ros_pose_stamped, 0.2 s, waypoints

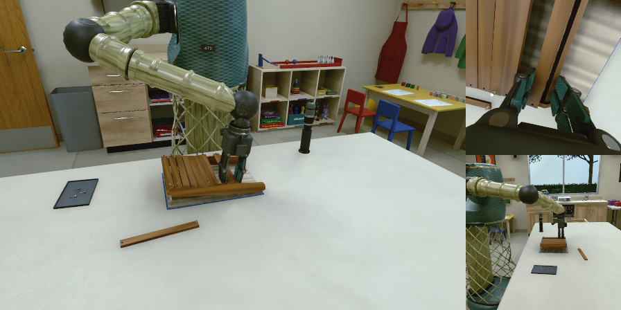R 693 64 56, 3 -15 -99, -21 97 -15, 38. Base. Camera 1463 4 517, -89 8 -45, 8 100 2
pose: {position: {x: 0.6927, y: 0.0640, z: 0.0560}, orientation: {x: -0.105, y: 0.991, z: -0.077, w: 0.007}}
gripper: {position: 0.0381}
base: {forward: 0.0000, left: 0.0000, turn_left: 0.000}

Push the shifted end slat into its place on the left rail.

pose: {position: {x: 0.6930, y: 0.0649, z: 0.0577}, orientation: {x: -0.105, y: 0.990, z: -0.091, w: 0.008}}
gripper: {position: 0.0531}
